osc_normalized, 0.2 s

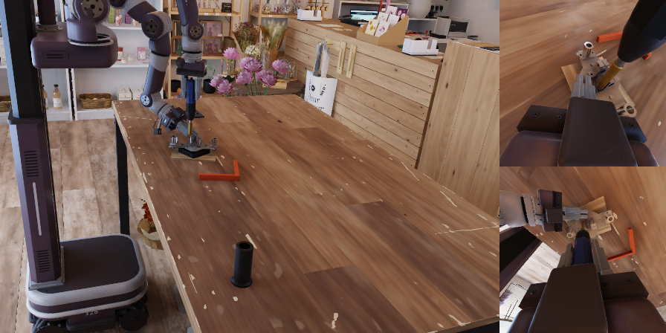R 386 -145 976, 1 2 -100, 87 -50 -1, 34. L 408 -118 811, 59 -65 -47, -74 -67 0, 3. Base. Camera -26 -1707 1426, 35 84 -40, 93 -36 7

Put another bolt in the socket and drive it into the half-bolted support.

[-0.002, 0.002, -0.016, 0.000, 0.000, 0.000, 0.49, 0.000, 0.000, 0.000, 0.000, 0.000, 0.000, 0.86, 0.000, 0.000, 0.000]
